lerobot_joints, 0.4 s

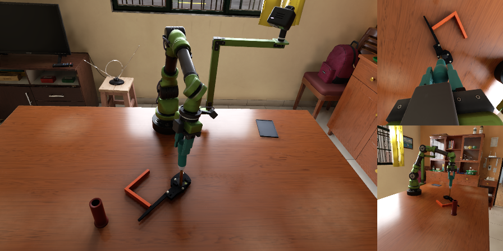R joints -15 16 -4 90 -33 85 48, 427 58 231, 8 -15 -99, -85 -52 1, 37. Camera 1037 26 797, -79 7 -61, 4 100 5
{"j1.pos": -15.3, "j2.pos": 16.3, "j3.pos": -3.6, "j4.pos": 89.8, "j5.pos": -33.0, "j6.pos": 84.6, "j7.pos": 48.5, "grip.pos": 39}

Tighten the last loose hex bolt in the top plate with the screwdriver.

{"j1.pos": -15.3, "j2.pos": 16.1, "j3.pos": -3.7, "j4.pos": 89.6, "j5.pos": -32.9, "j6.pos": 84.8, "j7.pos": 48.9, "grip.pos": 29}
